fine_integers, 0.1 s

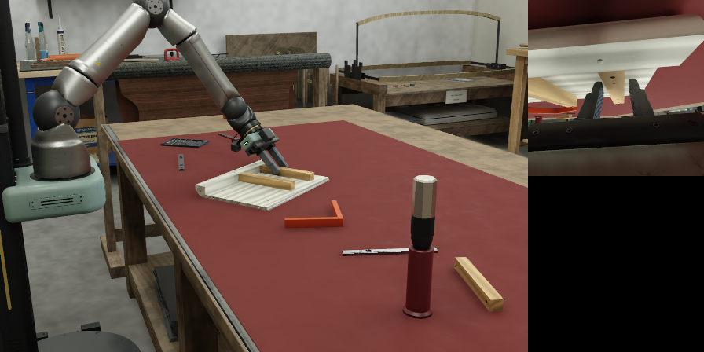R 626 -86 30, 40 -59 -71, 83 57 0, 34. Base. Camera -19 -1666 496, 34 90 -28, 93 -36 -2
62642,-8579,2965,11198,21277,-4697,3418,0,0,0

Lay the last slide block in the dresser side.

62691,-8770,4165,11295,21236,-4737,3419,-1,-19,0
